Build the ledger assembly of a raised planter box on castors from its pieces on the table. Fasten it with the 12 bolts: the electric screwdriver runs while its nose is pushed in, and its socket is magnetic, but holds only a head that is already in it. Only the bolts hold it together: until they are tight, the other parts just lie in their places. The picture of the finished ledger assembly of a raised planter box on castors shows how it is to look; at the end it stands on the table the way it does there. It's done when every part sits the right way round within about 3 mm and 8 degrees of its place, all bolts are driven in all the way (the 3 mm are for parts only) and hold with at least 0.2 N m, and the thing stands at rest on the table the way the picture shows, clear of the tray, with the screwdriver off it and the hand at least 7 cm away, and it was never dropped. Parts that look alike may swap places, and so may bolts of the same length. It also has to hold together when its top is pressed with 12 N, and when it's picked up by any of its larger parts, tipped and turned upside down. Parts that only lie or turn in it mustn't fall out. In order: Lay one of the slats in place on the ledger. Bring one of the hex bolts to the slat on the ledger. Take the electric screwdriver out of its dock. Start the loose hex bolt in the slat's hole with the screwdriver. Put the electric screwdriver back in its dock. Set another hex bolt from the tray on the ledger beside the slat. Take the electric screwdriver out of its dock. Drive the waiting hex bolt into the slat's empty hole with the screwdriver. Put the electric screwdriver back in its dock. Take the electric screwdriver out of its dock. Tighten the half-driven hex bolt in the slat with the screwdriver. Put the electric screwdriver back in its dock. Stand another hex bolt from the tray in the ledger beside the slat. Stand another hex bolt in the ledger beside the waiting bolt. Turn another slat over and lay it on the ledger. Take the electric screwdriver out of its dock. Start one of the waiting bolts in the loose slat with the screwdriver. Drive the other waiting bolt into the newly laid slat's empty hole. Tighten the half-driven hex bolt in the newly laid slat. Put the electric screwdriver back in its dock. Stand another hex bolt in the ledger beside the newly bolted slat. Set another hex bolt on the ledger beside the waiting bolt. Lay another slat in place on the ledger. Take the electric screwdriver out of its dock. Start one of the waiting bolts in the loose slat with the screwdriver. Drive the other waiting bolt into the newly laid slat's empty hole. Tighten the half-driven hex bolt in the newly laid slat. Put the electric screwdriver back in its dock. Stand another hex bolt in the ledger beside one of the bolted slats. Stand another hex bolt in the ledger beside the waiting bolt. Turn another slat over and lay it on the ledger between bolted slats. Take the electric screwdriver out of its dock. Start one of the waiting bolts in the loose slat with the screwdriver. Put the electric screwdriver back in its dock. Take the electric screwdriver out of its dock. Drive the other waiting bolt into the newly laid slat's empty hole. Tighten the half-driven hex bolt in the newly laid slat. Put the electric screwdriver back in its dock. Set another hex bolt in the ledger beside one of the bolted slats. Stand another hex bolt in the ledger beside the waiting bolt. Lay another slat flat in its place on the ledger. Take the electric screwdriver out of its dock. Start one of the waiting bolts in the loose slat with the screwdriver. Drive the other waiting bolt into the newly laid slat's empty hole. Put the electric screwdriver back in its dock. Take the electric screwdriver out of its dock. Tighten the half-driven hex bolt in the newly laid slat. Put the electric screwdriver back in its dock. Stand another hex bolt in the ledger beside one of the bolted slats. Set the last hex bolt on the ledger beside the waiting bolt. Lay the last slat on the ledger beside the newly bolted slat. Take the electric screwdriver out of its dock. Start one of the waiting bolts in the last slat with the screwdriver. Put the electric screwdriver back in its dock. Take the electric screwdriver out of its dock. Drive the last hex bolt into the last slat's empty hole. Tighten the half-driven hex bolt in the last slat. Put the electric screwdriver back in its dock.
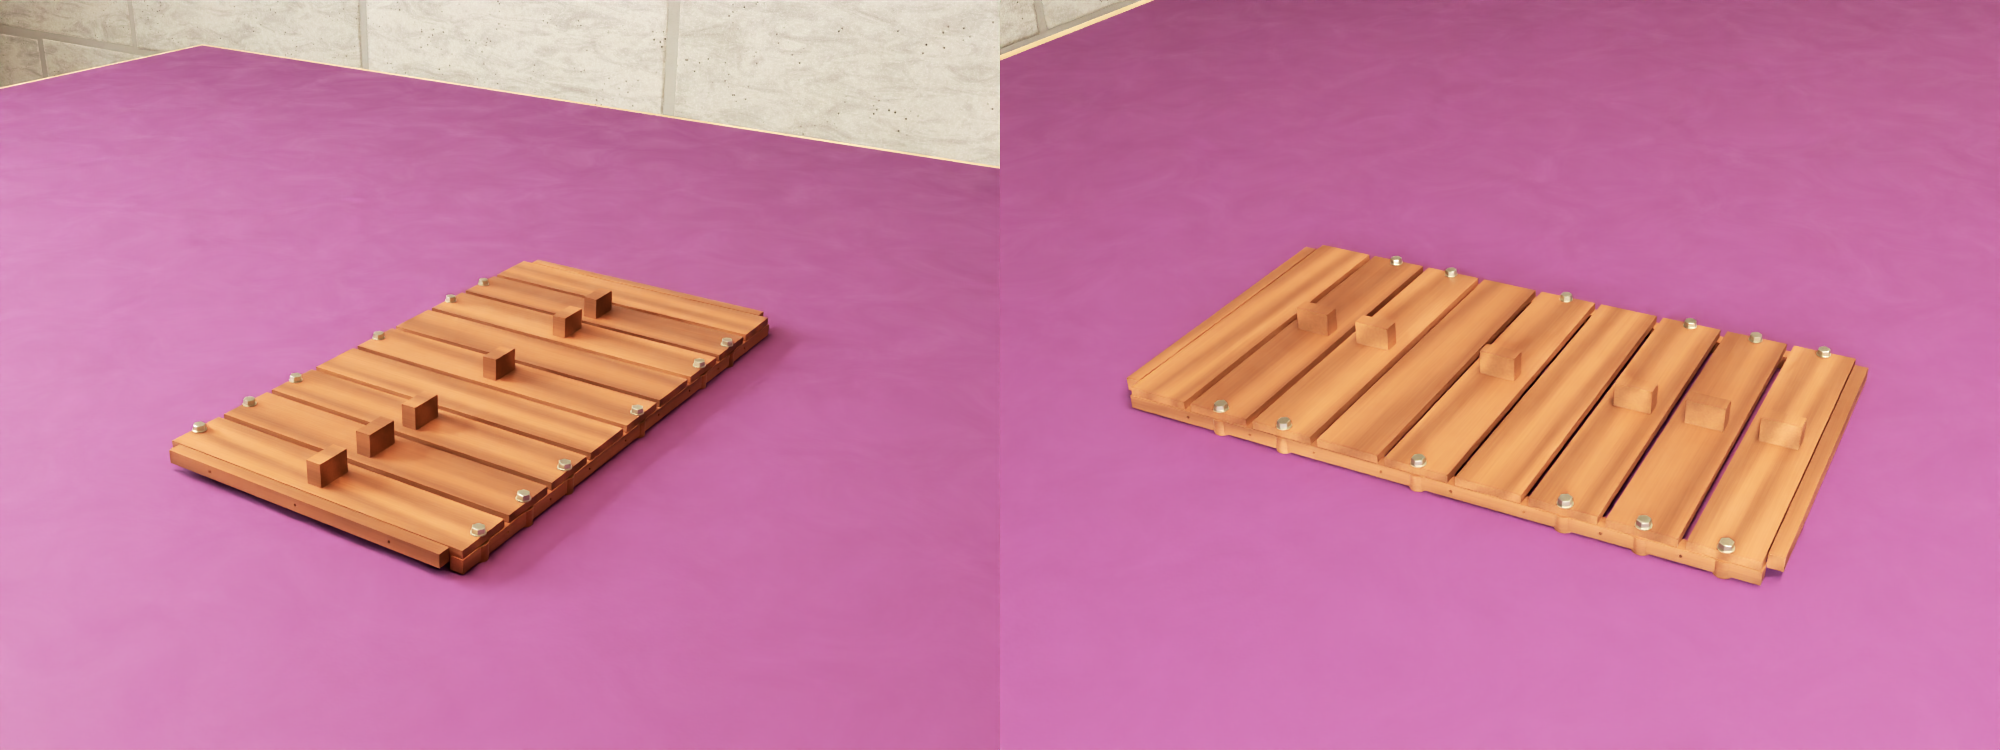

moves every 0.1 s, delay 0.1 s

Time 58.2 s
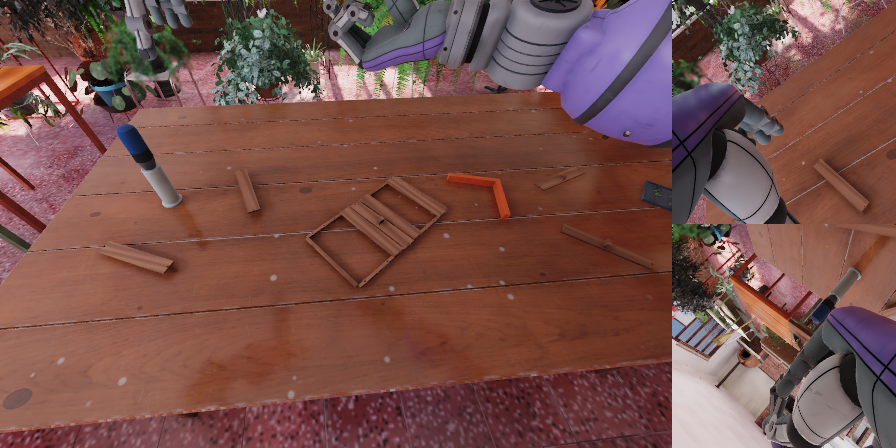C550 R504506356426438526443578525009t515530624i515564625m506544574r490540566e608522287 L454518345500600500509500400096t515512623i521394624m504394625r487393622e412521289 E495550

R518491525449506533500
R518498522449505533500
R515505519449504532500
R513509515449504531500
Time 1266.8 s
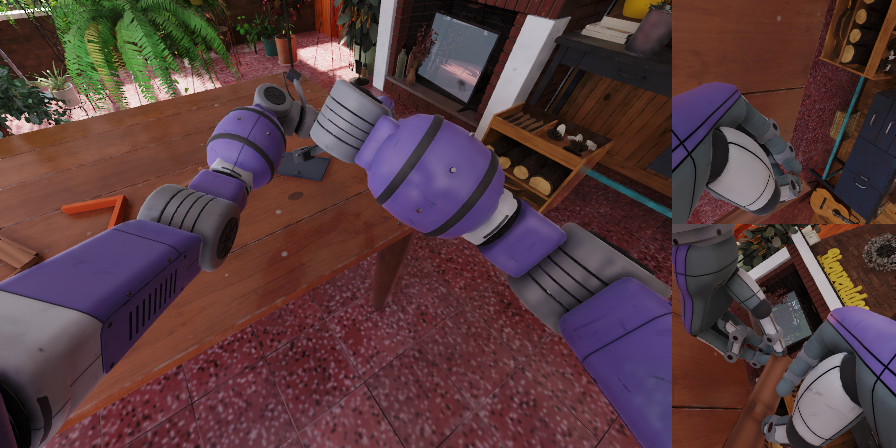C550 R524569363541587529504467594010t515529624i516564625m506544575r490540566e565557287 L524572384597483486479409464000t517457623i523443625m506443625r490457556e457561307 E513550

R502506501
R502505501
R502504501500500499500 Lt501490496
R502504501
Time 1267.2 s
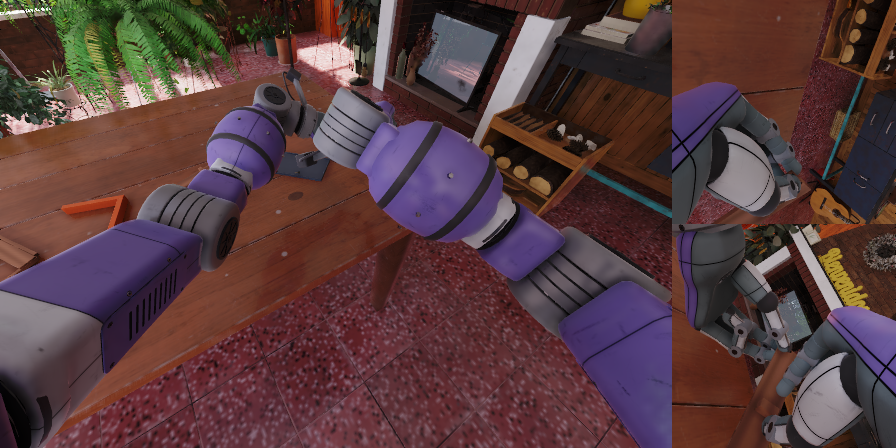C550 R525571363541586529503467594010t515529624i516564625m506544575r490540566e565558286 L524572384597483486479409464000t517457622i523443625m506443625r490457556e457561307 E513550

R502505501
R502505501
R502505501
R503504502
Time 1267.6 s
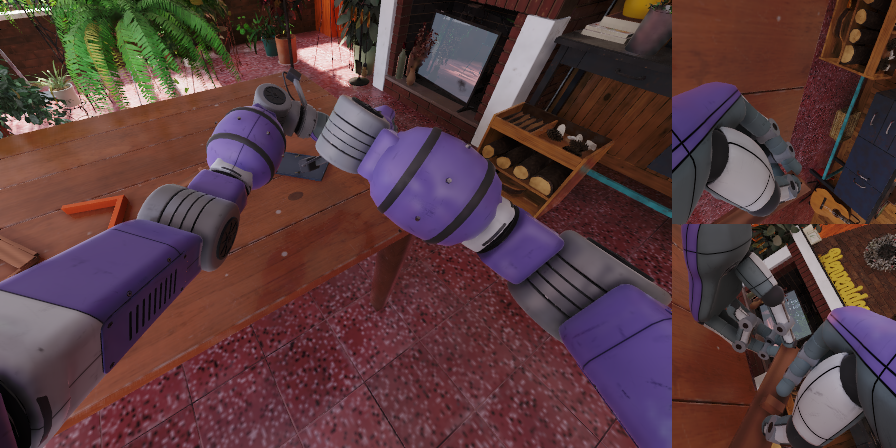C550 R526574364542586529503467594010t515529624i516564625m506544575r490540566e565559285 L524572384597483486479409464000t517457622i523443625m506443625r490457556e457561307 E513550

R502504502
hold
R500501500
hold
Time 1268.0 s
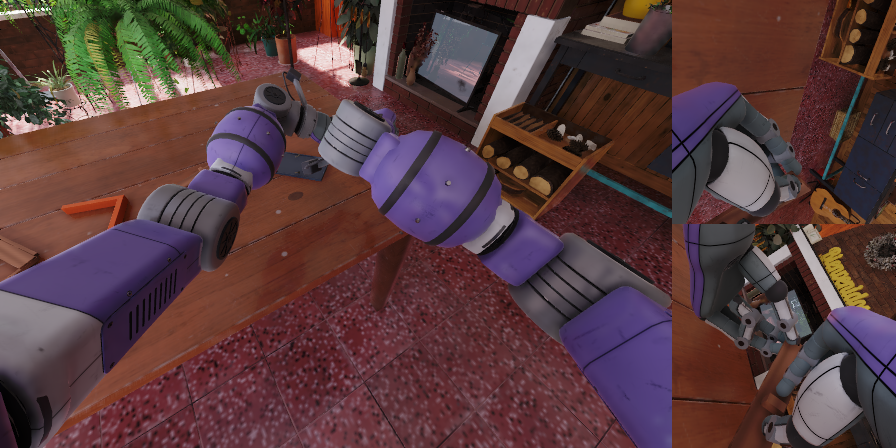C550 R526575364542586529503467594010t515529624i516564625m506544575r490540566e566559285 L524572384597483486479409464000t516457622i523444625m506443625r490457556e457561307 E513550

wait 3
R500500500500501500500t500505499i500495499m500500498r500500499
Rt501509498i501491498m500500497r500500497
Rt501510497i501490497m500500497
Rt500508498i501493498m500500497r500500497
Rt500505499i501495499m500500497r500500497
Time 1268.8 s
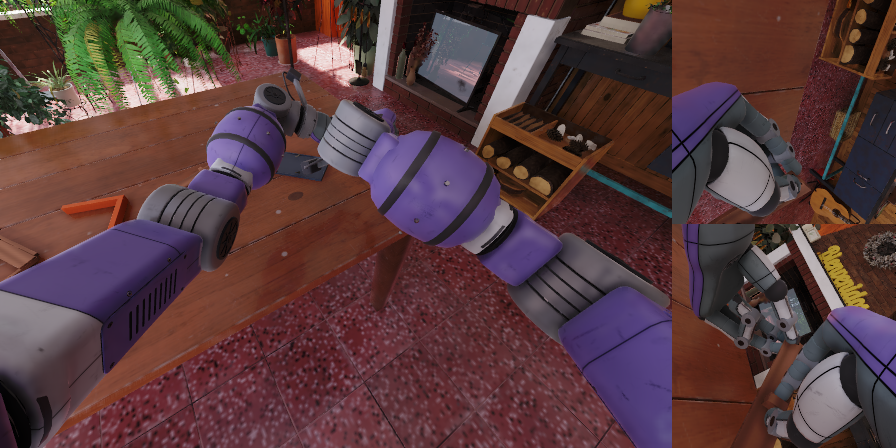C550 R526575364542586529504467594001t516535623i516558624m506544572r490540564e565559285 L524572384597483486479409464000t516457622i523444625m506443625r490457556e457561307 E513550

Rm500500497
Ri501494498m500500497r500500497
Rt501506499m500500497
R501501500m500500497r500501497
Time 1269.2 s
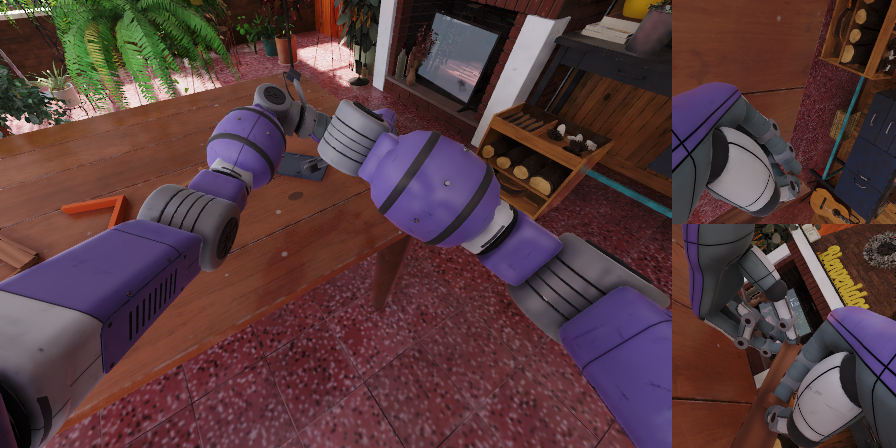C550 R526575364542586529504467594000t516537623i517556624m506544568r490540560e565559285 L524572384597483486479409464000t516457622i523444625m506443625r490457556e457561307 E513550

Rt500506498i501494498m500500497
Rt500507498i501493498m500500497r500501498
Rr500501498
Rm500501498
Rr500501499 Lt502490496
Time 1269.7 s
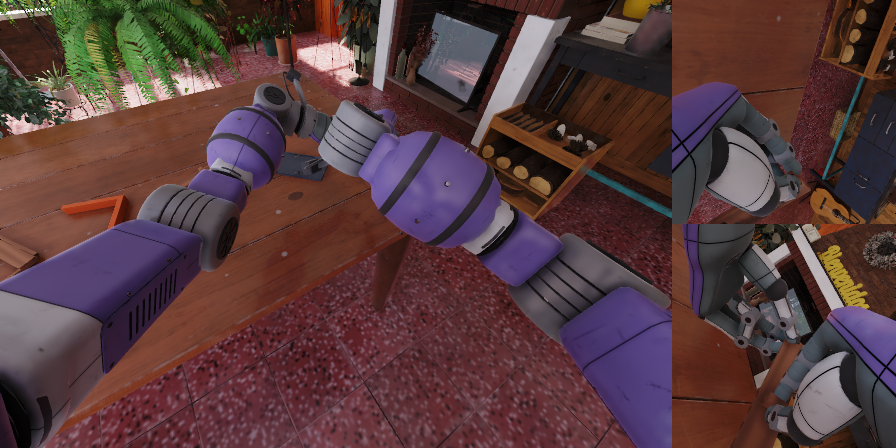C550 R527575364542586529504467594000t516538623i516556624m506544564r490542556e566559285 L524572384597483486479409464000t516457622i523444625m506443625r490457556e457561307 E513550

Ri501492498
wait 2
Rt500508498i501491497
Lt501493497i499504498m500504498
Rt501509497 Lt500498500i500501500m500501500
Rt501509497 Lt500501500i500499500m500499500
Lt500501500i500498500m500498500
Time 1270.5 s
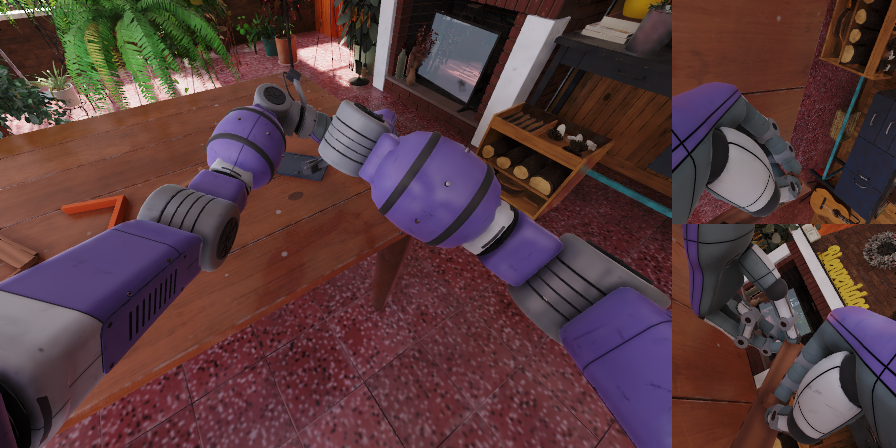C550 R527575364542586529504467594000t516538623i516556625m507545563r490543556e566559285 L524572384597483486479409464001t516458623i523443625m506443625r490457556e457561307 E513550

Lt500502500i500498500m500498500
Lt500502500i500498500m500498500
Lt500503500i500498500m500498500
hold
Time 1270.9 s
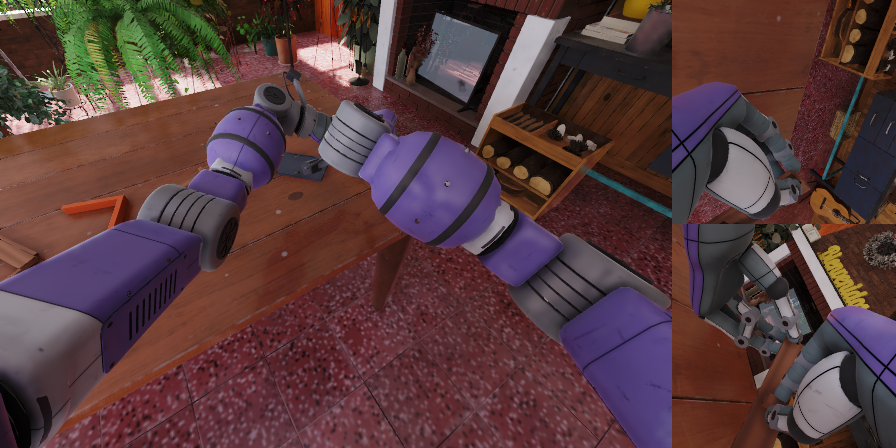C550 R527575364542586529504467594000t516538623i516556625m507545563r490543556e566559285 L524572384597483486479409464005t516460623i523440625m506440625r490457556e457561307 E513550

hold
hold
Lt500504500i500497500m500497500r500501502
Lt500511501i500492500m500492500r500501505
Lt499511501r500501505
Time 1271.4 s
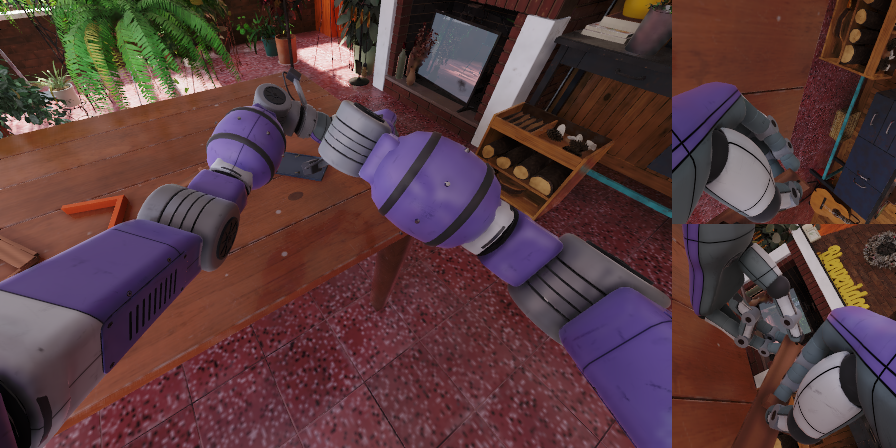C550 R527575364542586529504467594000t516538623i516556625m506545563r490543556e566559285 L524572384597483486479409464009t516463623i523439625m506438625r490457556e457561307 E513550

Lt499509501i501495500r500501506
Lr500501505
Lr500501504
hold
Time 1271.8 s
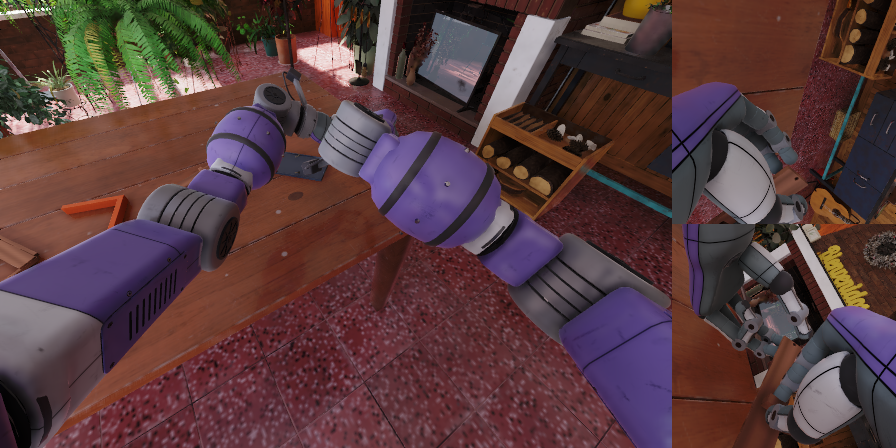C550 R527575364542586529504467594000t516538623i516556625m507545563r490543556e566559285 L524572384597483486479409464028t515474624i524431625m506431625r490459564e457561307 E513550

hold
L498500500
L491501502
L485502503
L481503503
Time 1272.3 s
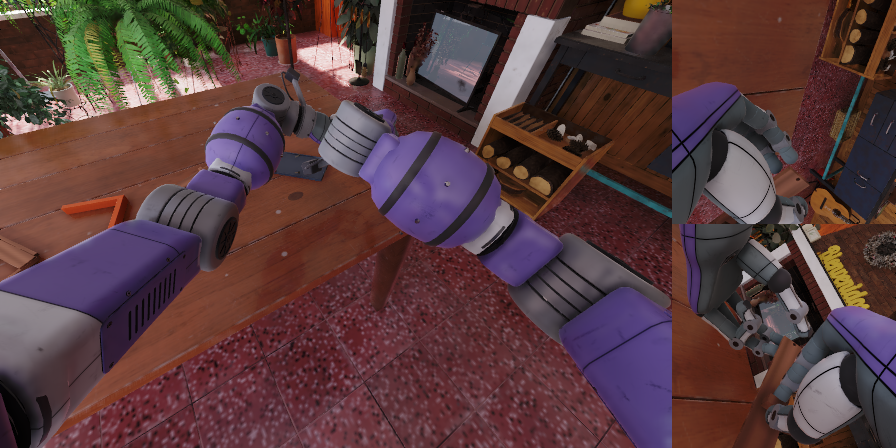C550 R527575364542586529504467594000t516538623i516556625m506545563r490543556e566559285 L523572384598483486479409464029t515475624i524431625m506431625r490460566e457561307 E513550

L481503503t500501500
L483504503
L486503502
hold
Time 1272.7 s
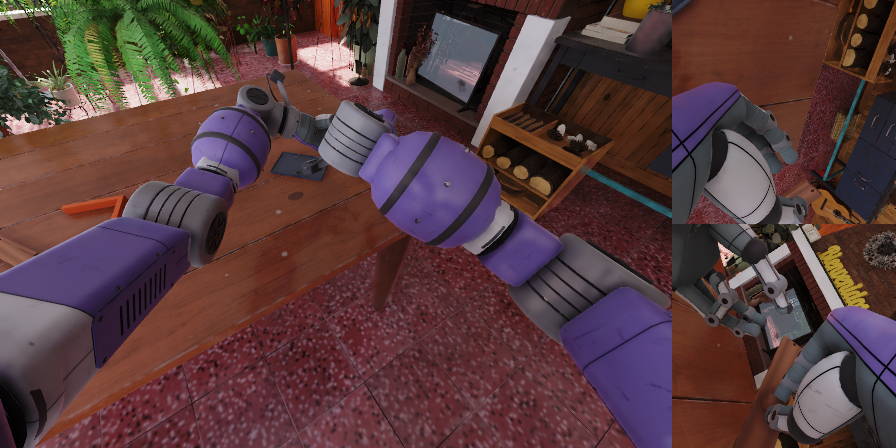C550 R527575364542586529504467594000t516538623i516556625m507545563r490543556e566559285 L515574386597483486479409464030t515476624i524431625m506431625r490460566e453560308 E513550

L498500500
L500500500
hold
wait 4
R500497500
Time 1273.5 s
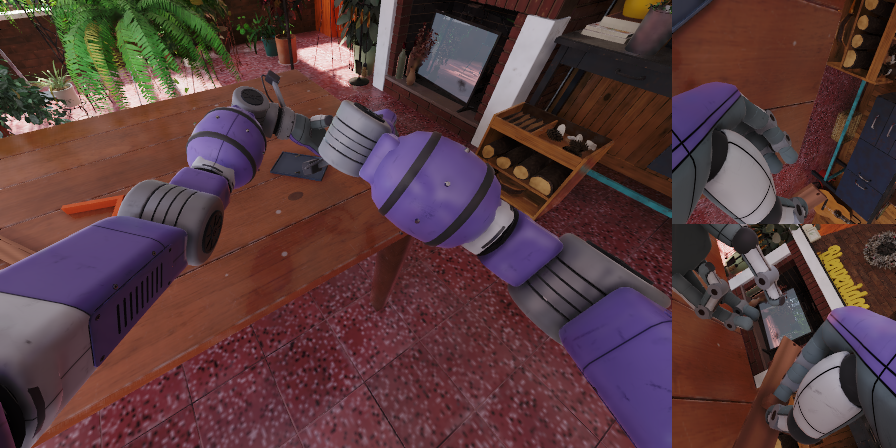C550 R527575364542586529504467594000t516538623i516556625m506545563r490543556e566559285 L513574386597483486479409464030t515476624i524431625m506431625r490460566e452560308 E513550

R500491499500499500500
R503491500498495502500
R507500501494491504500
R510508502492488505500
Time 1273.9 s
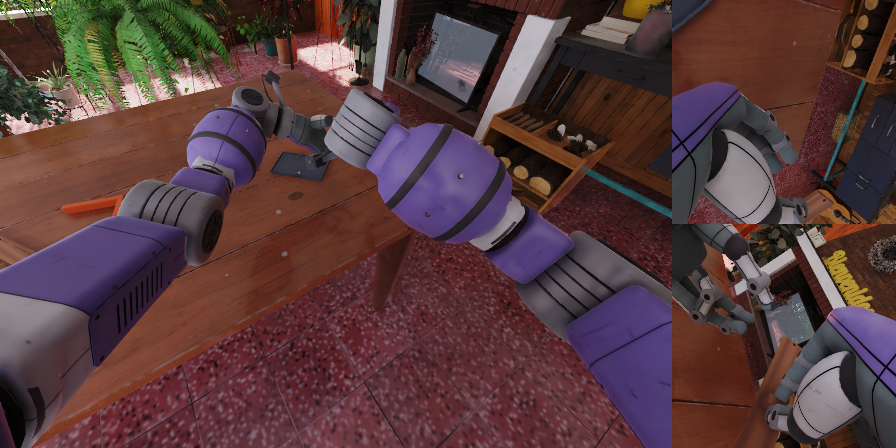C550 R527573364539587529500469595000t516538623i516556625m507545563r490543556e567558285 L513574386597483486479409464030t515476624i524431625m506431625r490460566e453560308 E513550

R511511501492487505500
R512511501492486506500
R511512501492486506500e521498492
R511512501492486506500
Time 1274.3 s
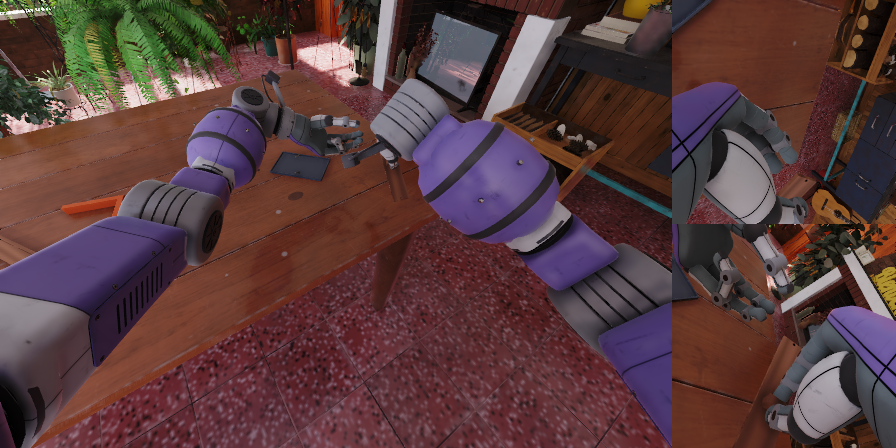C550 R531578365527593524482480596000t516538623i516556625m507545563r490543556e575559282 L513574386597483486479409464030t515476624i524431625m506431625r490460566e453560308 E513550

R512511501492486506500
R512511501492487506500t502509497
R512512502492487506500
R511512502492486505500
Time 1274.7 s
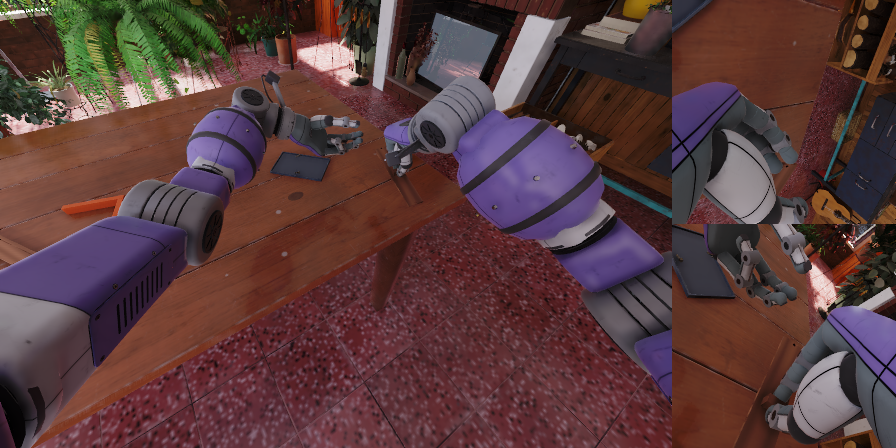C550 R536583365515597517465490593000t516538623i516556625m506545563r490543556e583558279 L513574386597483486479409464030t515476624i524431625m506431625r490460566e452560308 E513550

R512512502491486506500
R511511501492487506500t501509497
R511511501492487505500
R510510501493489504500
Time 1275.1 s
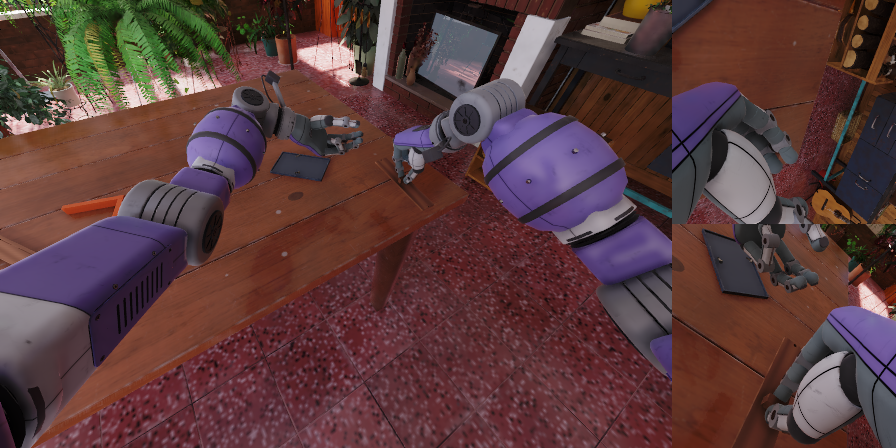C550 R540588365506600508449496586000t516538623i516556625m506545563r490543556e585557278 L513574386598483486479409464030t515476624i524431625m506431625r490460566e453560308 E513550

R506507501495492504500
R504504501497495503500
hold
R500501500
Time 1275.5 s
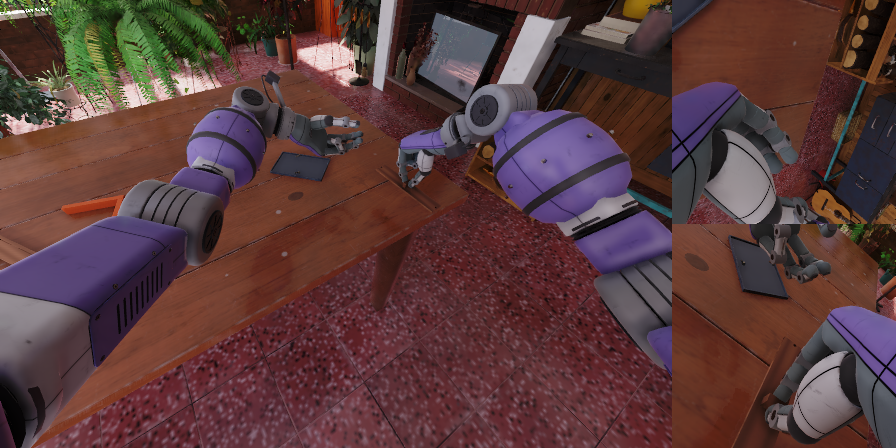C550 R543591365500600500438500579000t516538623i516556625m506545563r490543556e584555279 L513574386598483486479409464030t515476624i524431625m506431625r490460566e453560308 E513550

hold
hold
hold
B500501501
B499504502
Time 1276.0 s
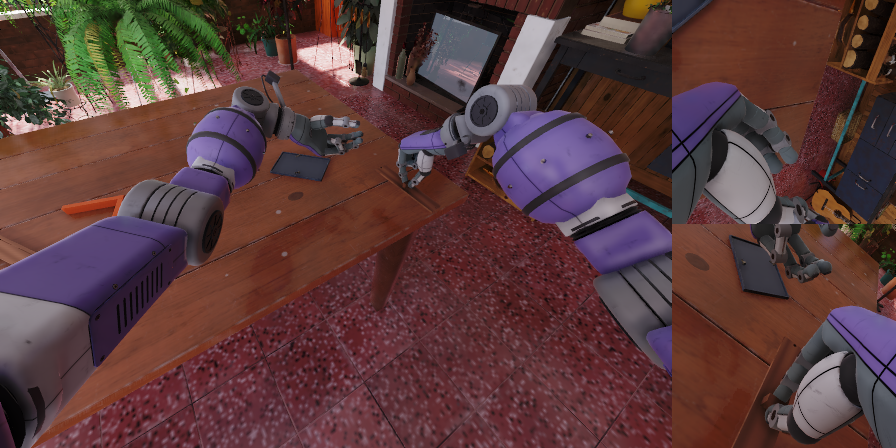C550 R543591365500600500438500579000t516538623i516556625m507545563r490543556e584556279 L513574386597483486479409464030t515476624i524431625m506431625r490460566e453560308 E513550

B498507503
B497509505
B496511506
B495514507
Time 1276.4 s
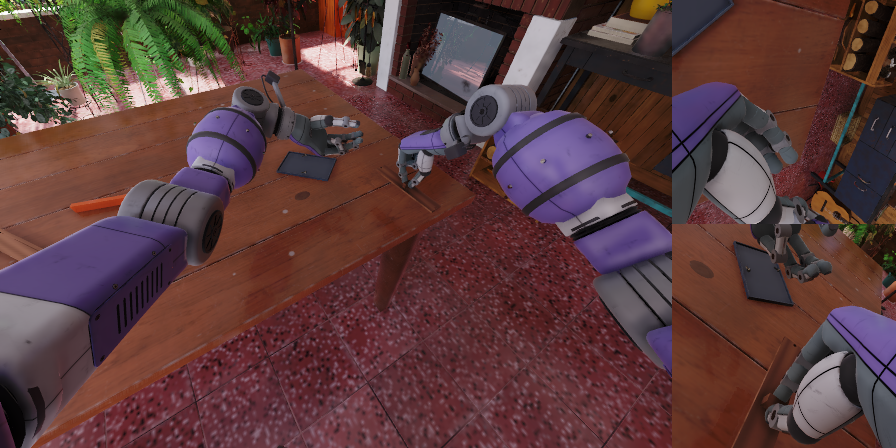C550 R543591365500600500438500579000t516538623i516556625m506545563r490543556e584556280 L513574386597483486479409464030t515476624i524431625m506431625r490460566e453560308 E513550

B495516509
B495518510
B494521511
B493523512
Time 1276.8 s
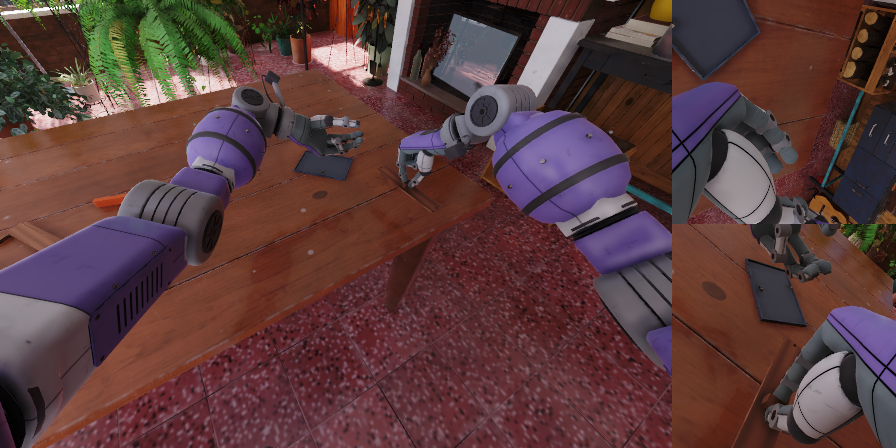C550 R543591365500600500438500579000t516538623i516556625m506545563r490543556e585556279 L513574386597483486479409464030t515476624i524431625m506431625r490460566e454560308 E513550

B491525514
B491527515
B491529515
B490531516
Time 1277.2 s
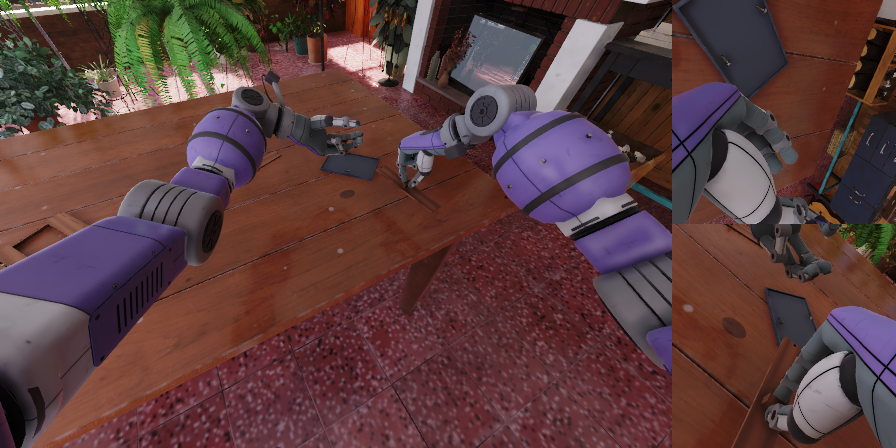C550 R543591365500600500438500579000t516538623i516556625m506545563r490543556e586556279 L513574386598483486479409464030t515476624i524431625m506431625r490460566e455560309 E513550

B489532517
B489533518
B489535519
B489536519
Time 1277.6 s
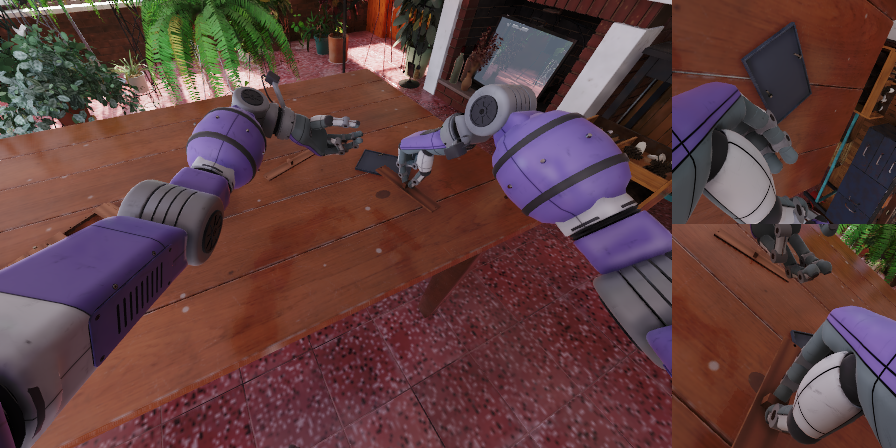C550 R543591365500600500438500579000t516538623i516556625m506545563r490543556e584556280 L513574386598483486479409464030t515476624i524431625m506431625r490460566e452560308 E513550

B488538520
B487539521
B487538521
B487539521
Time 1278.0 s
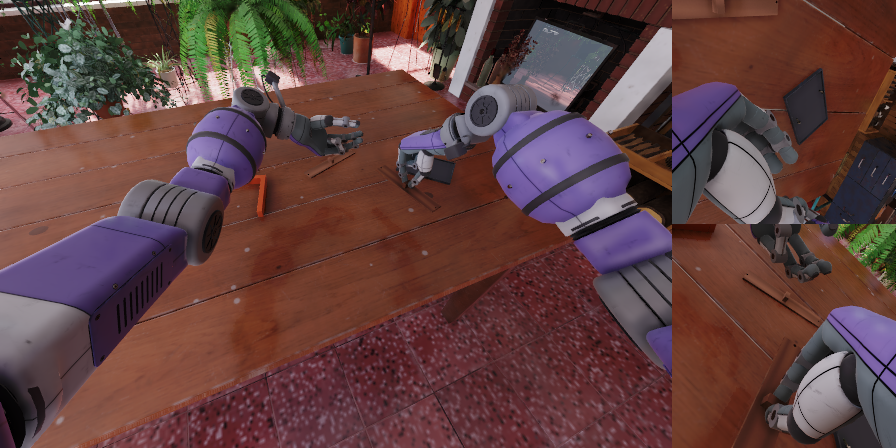C550 R543591365500600500438500579000t516538623i516556625m506545563r490543556e584555279 L513574386597483486479409464030t515476624i524431625m506431625r490460566e453560308 E513550

B487539521
B487540522
B487541522
B487541522
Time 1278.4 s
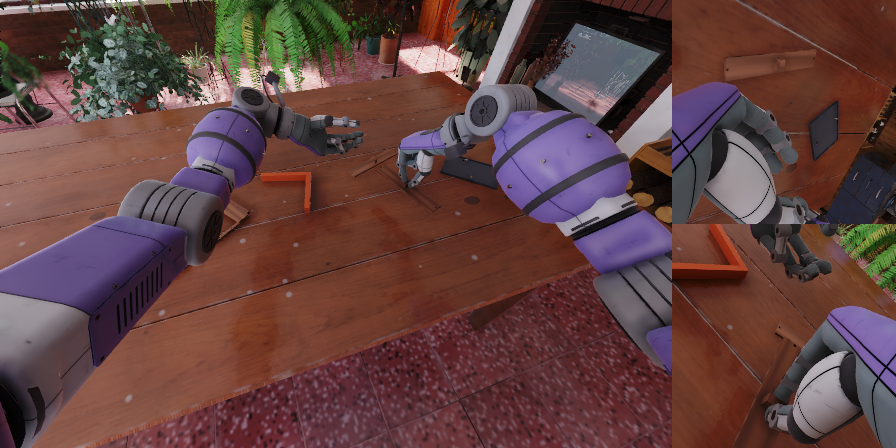C550 R543591365500600500438500579000t516538623i516556625m506545563r490543556e587556279 L513574386597483486479409464030t515476624i524431625m506431625r490460566e456560309 E513550

B486540522
B487539521
B487539521
B487539521
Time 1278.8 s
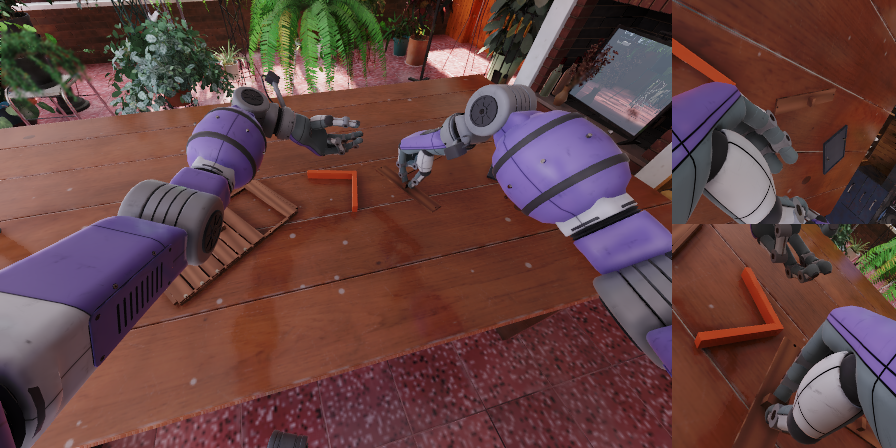C550 R543591365500600500438500579000t516538623i516556625m507545563r490543556e587556279 L513574386598483486479409464030t515476624i524431625m506431625r490460566e455560309 E513550

B488538520
B488538520
B488536520
B488535519
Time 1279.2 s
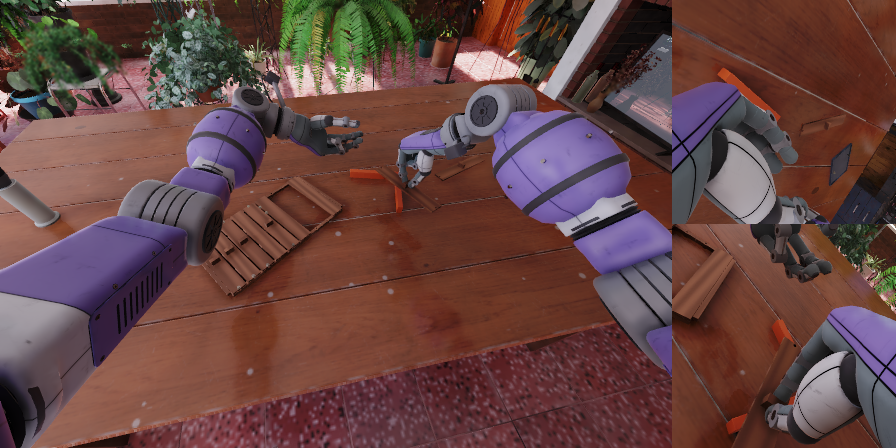C550 R543591365500600500438500579000t516538623i516556625m506545563r490543556e584556280 L513574386597483486479409464030t515476624i524431625m506431625r490460566e453560308 E513550

B489534518
B490532517
B490531517
B490529516
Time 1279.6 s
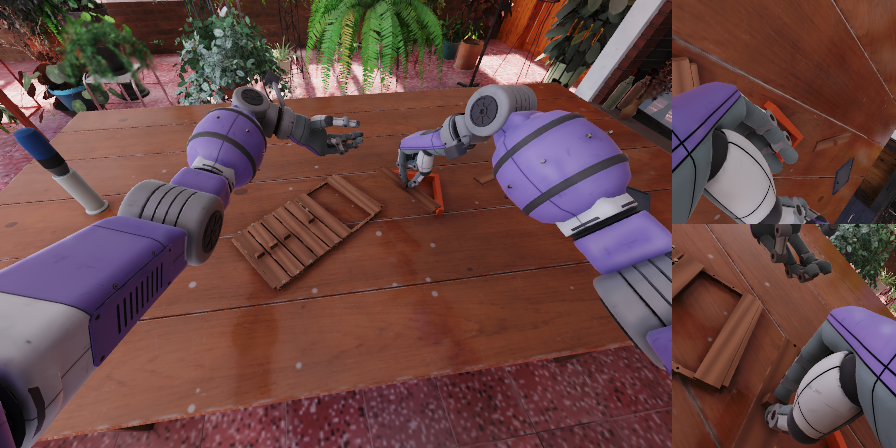C550 R543591365500600500438500579000t516538623i516556625m507545563r490543556e586555279 L513574386597483486479409464030t515476624i524431625m506431625r490460566e455560308 E513550

B491527514
B492525513
B493523513
B494521512
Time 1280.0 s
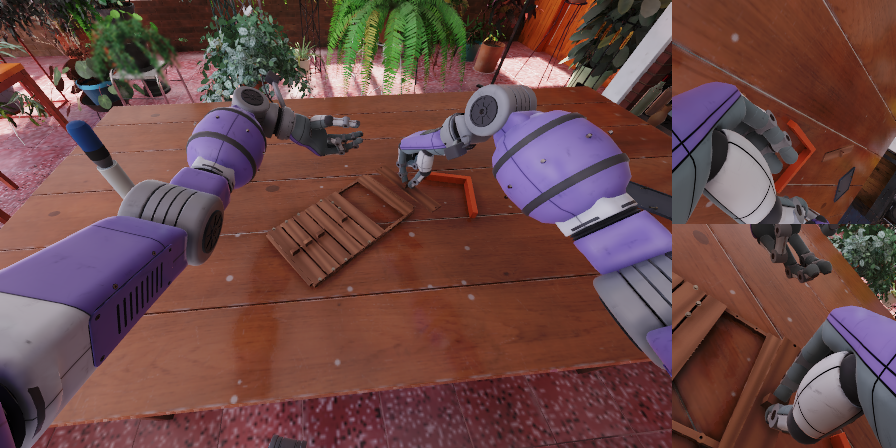C550 R543591365500600500438500579000t516538623i516556625m507545563r490543556e586556279 L513574386597483486479409464030t515476624i524431625m506431625r490460566e454560308 E513550

B494519510
B495517509
B495514507
B496512506
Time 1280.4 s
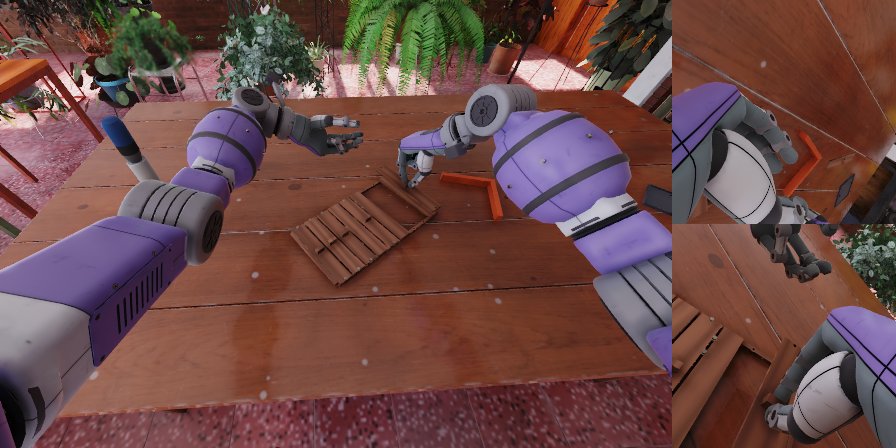C550 R543591365500600500438500579000t516538623i516556625m507545563r490543556e585556279 L513574386597483486479409464030t515476624i524431625m506431625r490460566e454560308 E513550

B497509505
B498507504
B499504502
hold
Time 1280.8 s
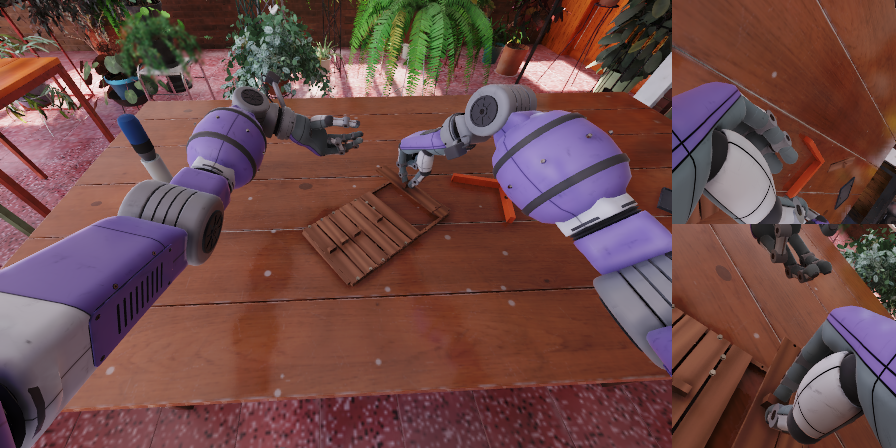C550 R543591365500600500438500579000t516538623i516556625m506545563r490543556e584556279 L513574386597483486479409464030t515476624i524431625m506431625r490460566e453560308 E513550

hold
hold
hold
hold
hold
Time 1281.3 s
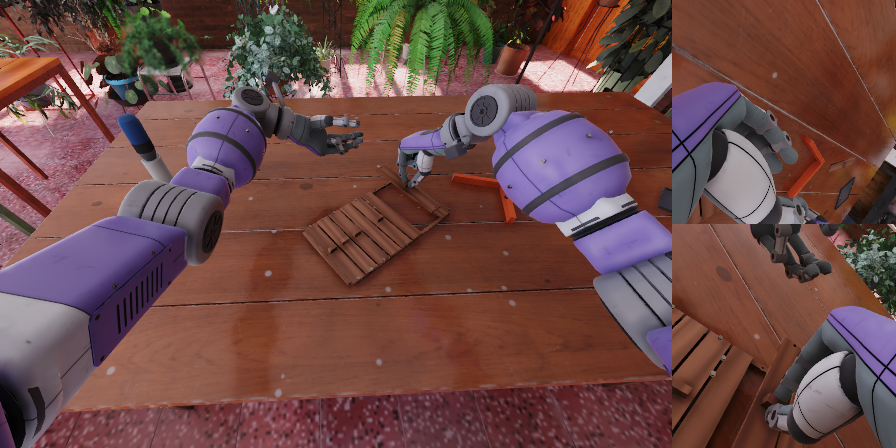C550 R543591365500600500438500579000t516538623i516556625m506545563r490543556e584556280 L513574386597483486479409464030t515476624i524431625m506431625r490460566e453560308 E513550

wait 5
R500499500t500507498i501492497
R500495499t500506499i501493498
R499499499t500505499i501494498
R498516497i501495498m500500501
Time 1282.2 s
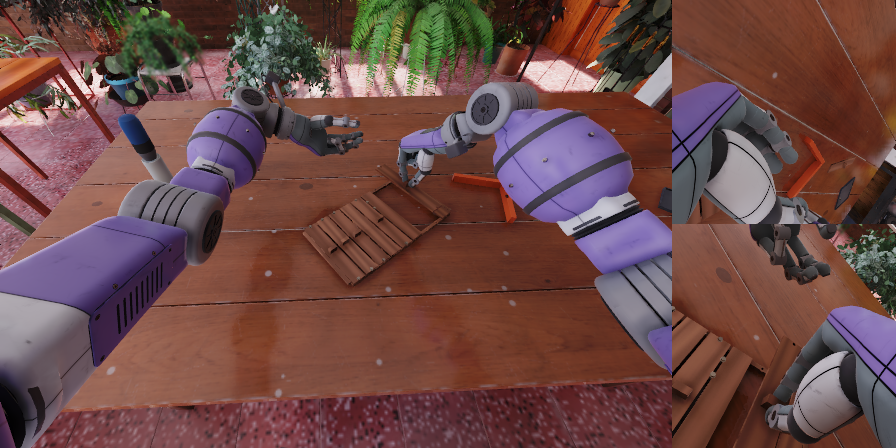C550 R543590365500600500438500579000t516538624i516556625m506545563r490543556e584555279 L513574386597483486479409464030t515476624i524431625m506431625r490460566e453560308 E513550

R497530496t501504498r500500501
R498529497
R498519499t501504499i501495499m500500501
Ri500496499m500500502r500500501
